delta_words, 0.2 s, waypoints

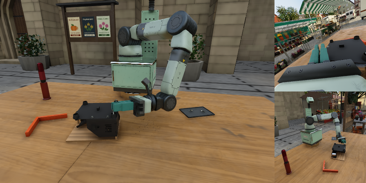R -77 221 482, -88 -9 -46, -47 12 88, 8. Camera 353, 0 32 95, 100 0 0

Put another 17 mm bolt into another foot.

R left 1 down 1 away 2 tipaway 0 close 8
